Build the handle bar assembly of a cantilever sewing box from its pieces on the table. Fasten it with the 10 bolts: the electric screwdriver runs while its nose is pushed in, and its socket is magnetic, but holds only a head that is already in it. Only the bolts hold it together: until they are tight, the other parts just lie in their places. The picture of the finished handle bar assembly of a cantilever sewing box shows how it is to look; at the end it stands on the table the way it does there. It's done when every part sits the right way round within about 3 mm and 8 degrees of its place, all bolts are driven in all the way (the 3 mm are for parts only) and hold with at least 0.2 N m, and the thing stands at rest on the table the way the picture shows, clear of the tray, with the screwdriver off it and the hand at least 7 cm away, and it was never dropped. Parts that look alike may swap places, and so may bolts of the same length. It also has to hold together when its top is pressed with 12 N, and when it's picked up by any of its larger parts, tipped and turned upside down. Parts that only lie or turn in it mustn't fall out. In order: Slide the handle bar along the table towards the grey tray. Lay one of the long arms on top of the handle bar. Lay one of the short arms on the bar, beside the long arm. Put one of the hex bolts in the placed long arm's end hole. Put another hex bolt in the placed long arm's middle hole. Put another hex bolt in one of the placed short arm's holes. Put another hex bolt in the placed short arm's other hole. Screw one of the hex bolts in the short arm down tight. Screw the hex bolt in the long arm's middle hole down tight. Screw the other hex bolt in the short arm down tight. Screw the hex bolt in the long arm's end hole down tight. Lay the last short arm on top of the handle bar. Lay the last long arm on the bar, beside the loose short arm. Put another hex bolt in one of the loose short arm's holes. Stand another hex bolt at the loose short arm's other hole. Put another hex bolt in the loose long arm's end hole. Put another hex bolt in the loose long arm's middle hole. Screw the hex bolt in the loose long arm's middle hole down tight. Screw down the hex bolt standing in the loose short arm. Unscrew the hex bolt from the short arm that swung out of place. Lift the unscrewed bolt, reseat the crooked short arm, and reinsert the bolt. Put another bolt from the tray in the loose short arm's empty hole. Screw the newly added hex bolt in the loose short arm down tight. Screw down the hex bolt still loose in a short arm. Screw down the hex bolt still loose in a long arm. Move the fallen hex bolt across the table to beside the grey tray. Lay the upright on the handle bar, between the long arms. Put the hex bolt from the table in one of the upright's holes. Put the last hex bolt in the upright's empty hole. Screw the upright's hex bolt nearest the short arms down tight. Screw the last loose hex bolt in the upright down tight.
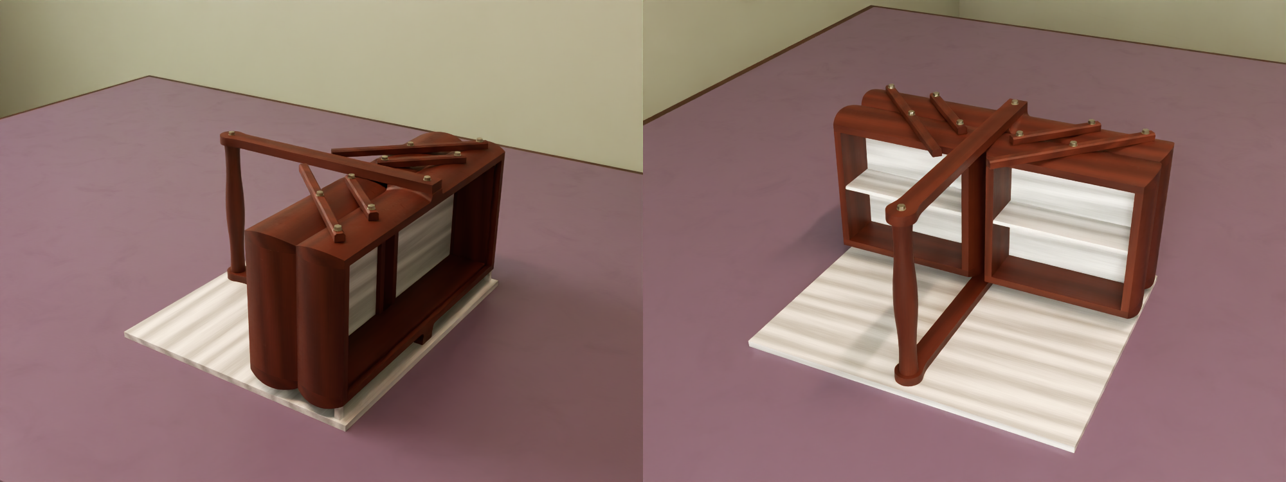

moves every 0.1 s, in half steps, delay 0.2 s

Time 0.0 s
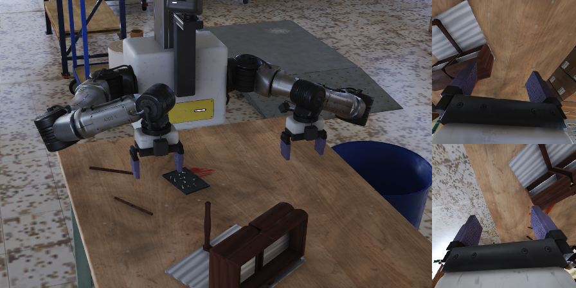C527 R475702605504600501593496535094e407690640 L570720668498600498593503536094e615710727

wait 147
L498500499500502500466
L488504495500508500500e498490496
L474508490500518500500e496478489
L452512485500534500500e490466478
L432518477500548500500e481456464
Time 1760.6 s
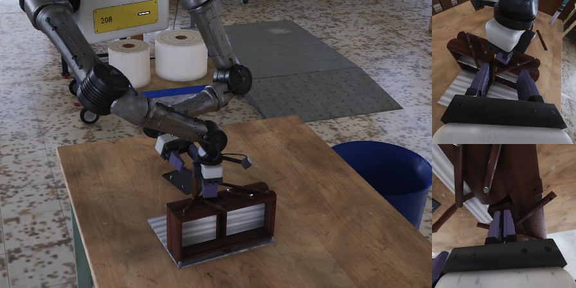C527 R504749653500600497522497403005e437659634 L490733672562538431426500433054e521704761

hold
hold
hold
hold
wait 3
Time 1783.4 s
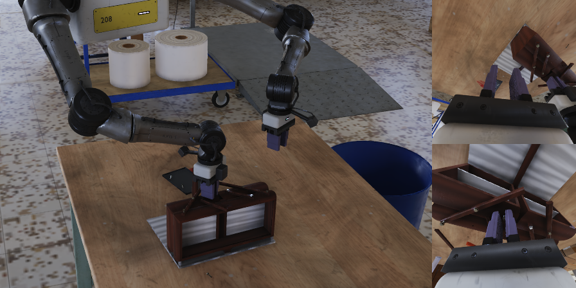C527 R506749655504600503575496566010e426681644 L551722684500600503440503420026e567656761

R500500500500618500500
R503500500500620500500
R500500503500620500500e495528530
R500500503499618502490
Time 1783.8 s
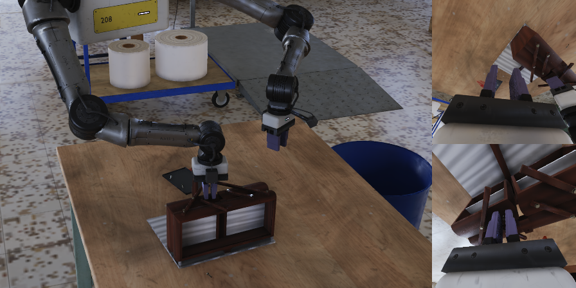C527 R506749654504600500598496482010e424687650 L551722684500600504440503420026e567656761

R500500500499618502500
R500502500500592500500e496520526
R500502500498544499500
hold
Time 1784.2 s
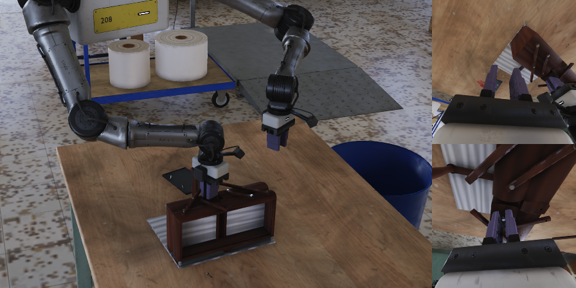C527 R505749653502600497561496420007e423692656 L551722684500600504440503420026e567656761

R498500499500502500500
hold
hold
hold
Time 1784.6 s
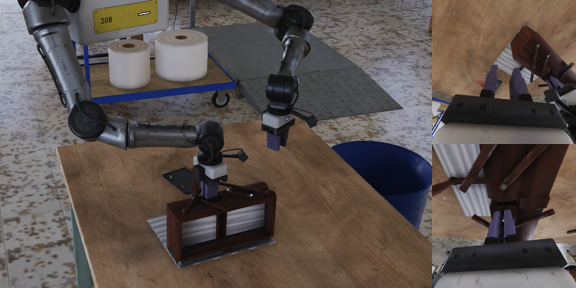C527 R505749653502600497559496419006e423693657 L551722684500600503440503420026e567656761

hold
hold
hold
hold
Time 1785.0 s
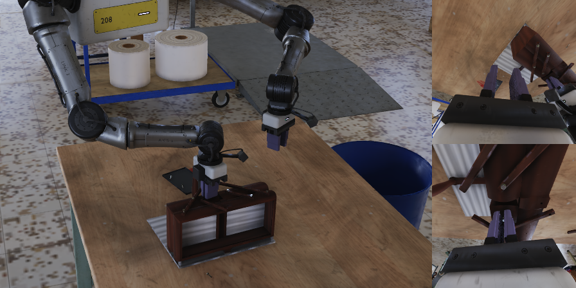C527 R505749653502600497559496419006e423693657 L551722684500600504440503420026e567656761

R498500499499468502500
R498498499499420502500
R498498499500390500500
R500498497500382500500e506468463
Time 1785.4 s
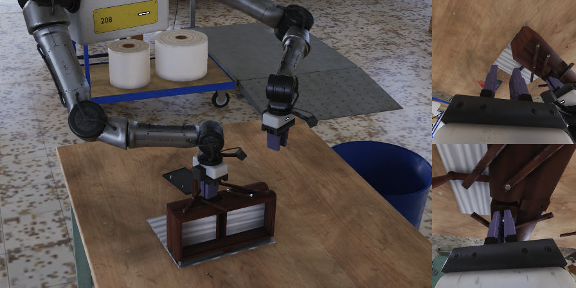C527 R505749654503600498585496448006e423691654 L551722684500600504440503420026e567656761

R500498497500380500500
R501500498500380500500
R501500498498380499500e511470470
R501500498498380499500
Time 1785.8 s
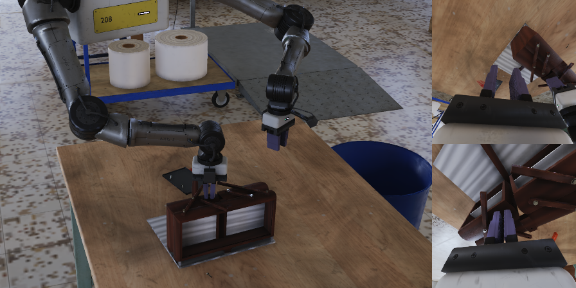C527 R506749655504600502594496533006e425685647 L551722684500600504440503420026e567656761

R501500498498380499500
R501500498500380500500
R503500500500380500500e514468478
R503500500498380499500
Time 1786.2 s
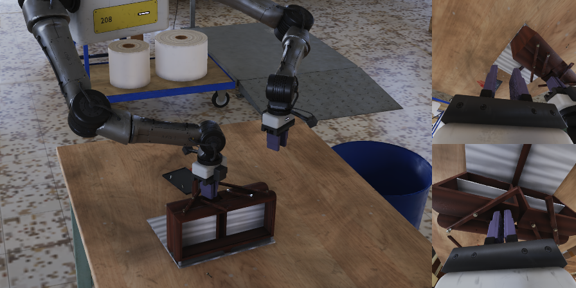C527 R506749656502600504543496590006e427679642 L551722684500600504440503420026e567656761

R503500500500378497500
R503500500500380500500
R503500500500380500500
R503500500501380498500e515470486
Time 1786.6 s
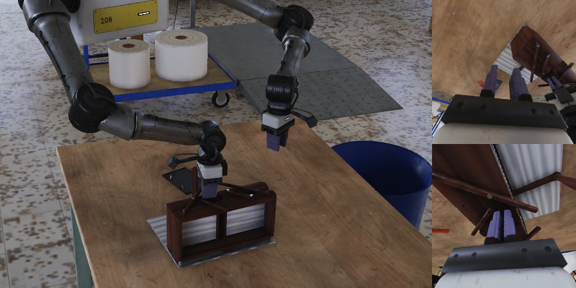C527 R504749657498600504456496590006e430673638 L551722684500600503440503420026e567656761

R503500500501380498500
R502500501498382499500
R502500501500382497500
R502500501500380500500
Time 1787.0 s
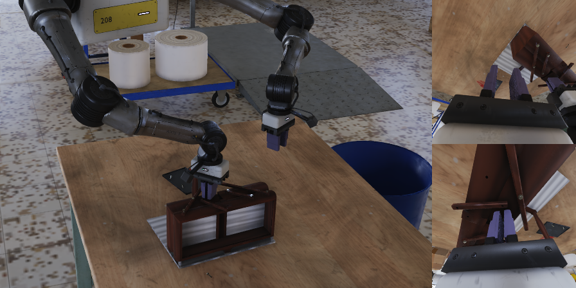C527 R503749656496600501401496511006e432668636 L551722684500600503440503420026e567656761

R502500501500380500500e518474495
R502500501500380500500
R502500501500382500500
R502500501500382500500
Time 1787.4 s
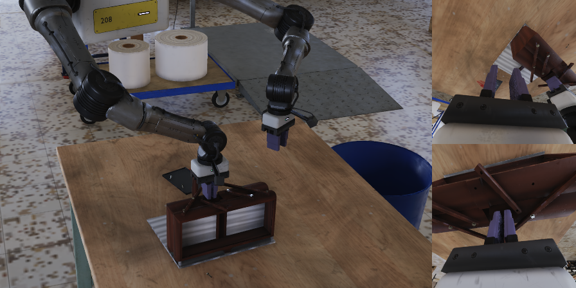C527 R503749654497600497430496429006e435663635 L551722683500600503440503420026e567656761

R499500502500380500500
R499500502500382500514e513480498
R499500502500442500504
R500500500500538500500
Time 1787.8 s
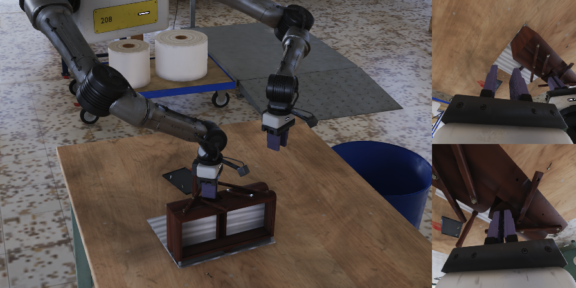C527 R504749653500600496500496400006e438659634 L551722684500600503440503420026e567656761

R500500500502600501500
R500500500502618501500e489516501
R500498500500620500500
R500498500500620500500
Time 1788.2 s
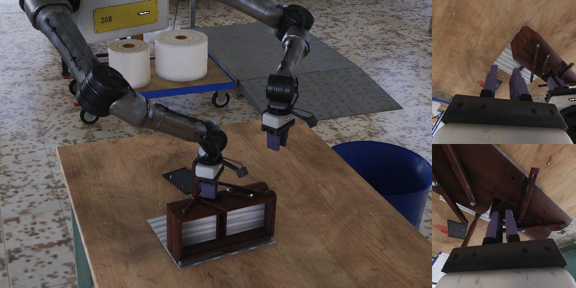C527 R503749654497600498440496420010e436661634 L551722684500600503440503420026e567656761

R497500500500620500500
R498502499500620500500e489518506
R500502500500620500500
R500500500500620500500
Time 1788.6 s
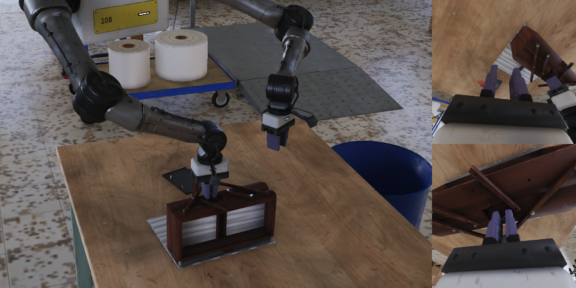C527 R502749656496600501401497486010e433666635 L551722684500600503440503420026e567656761

R500502500499618502500
R500502500499618502500e491522508
R500500500500620500500
R500498500500620500500
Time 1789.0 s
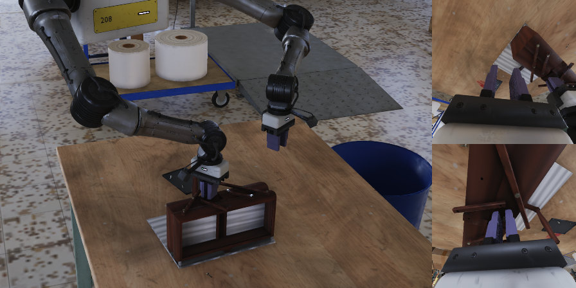C527 R504749657498600503436496576010e431671637 L551722684500600504440503420026e567656761

R500500500500620500500
R502502501500618500500e490522515
R500502500500620500500
R501500498500620500500
